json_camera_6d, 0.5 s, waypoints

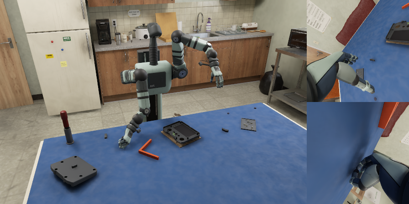R -215 269 1388, -81 56 17, 21 54 -82, 5, tips 15 26 91, 15 51 91, 6 37 57, -8 35 51. L 419 -124 1530, 3 89 45, -27 -42 87, 81, tips 13 10 103, 18 -89 104, 3 -89 105, -11 -90 102. Base. Camera 1615, -3 -90 -44
{"right": {"position": [-0.215, 0.269, 1.388], "rotation": [0.552, 0.624, 0.553, 0.206, 0.540, -0.816], "gripper": 0.005, "thumb": [0.015, 0.026, 0.091], "index": [0.015, 0.051, 0.091], "middle": [0.006, 0.037, 0.057], "ring": [-0.008, 0.035, 0.051]}, "left": {"position": [0.419, -0.124, 1.530], "rotation": [-0.963, 0.144, -0.230, -0.269, -0.423, 0.865], "gripper": 0.081, "thumb": [0.013, 0.010, 0.103], "index": [0.018, -0.089, 0.104], "middle": [0.003, -0.089, 0.105], "ring": [-0.011, -0.090, 0.102]}, "base": [0.000, 0.000, 0.000]}

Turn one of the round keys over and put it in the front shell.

{"right": {"position": [-0.204, 0.263, 1.387], "rotation": [0.552, 0.624, 0.553, 0.206, 0.541, -0.816], "gripper": 0.009, "thumb": [0.015, 0.023, 0.091], "index": [0.015, 0.054, 0.091], "middle": [0.006, 0.037, 0.058], "ring": [-0.008, 0.035, 0.051]}, "left": {"position": [0.419, -0.124, 1.530], "rotation": [-0.963, 0.145, -0.230, -0.270, -0.423, 0.865], "gripper": 0.081, "thumb": [0.013, 0.010, 0.103], "index": [0.018, -0.089, 0.104], "middle": [0.003, -0.089, 0.105], "ring": [-0.011, -0.090, 0.102]}, "base": [0.000, 0.000, 0.000]}
